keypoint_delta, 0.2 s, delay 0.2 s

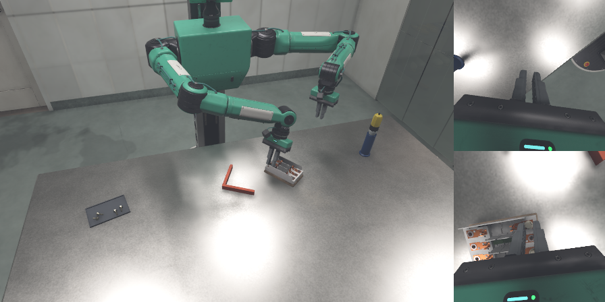R 181 897 968, -22 94 -27, -77 1 64, 14. L 410 791 1162, 0 100 0, -77 -1 64, 11. Base. Camera 943, 0 65 76, 100 1 0

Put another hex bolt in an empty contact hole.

R500500500509500492491500508 L500500500 B500500500
